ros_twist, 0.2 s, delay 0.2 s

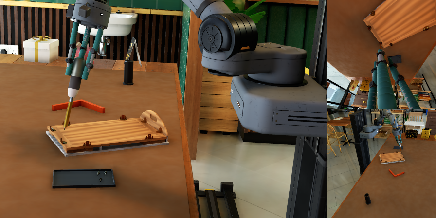R 571 -172 213, 19 25 -95, -77 -57 -30, 37. Base. Camera 337 1227 528, -1 -96 -28, -100 -1 6

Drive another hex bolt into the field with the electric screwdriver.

twist: {linear: {x: 0.086, y: -0.134, z: -0.008}, angular: {x: -0.43, y: 0.27, z: 0.16}}
gripper: {position: 0.020}
cmd_vel: {linear: {x: 0.000, y: 0.000}, angular: {z: 0.00}}
